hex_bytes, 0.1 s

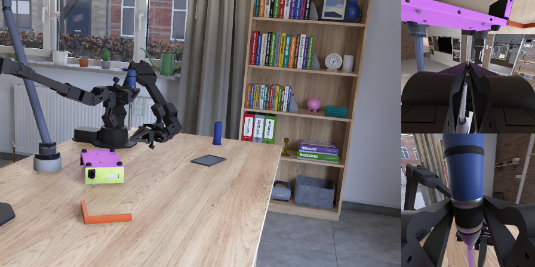R -226 220 1636, 61 -9 79, 79 0 -61, 34. L -224 398 1627, -74 9 -67, 67 0 -74, 2. Camera 1298, 2 22 98, 100 -7 0

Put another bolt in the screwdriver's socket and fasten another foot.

7DB8067FD8008008008DB800800800800800800FFF
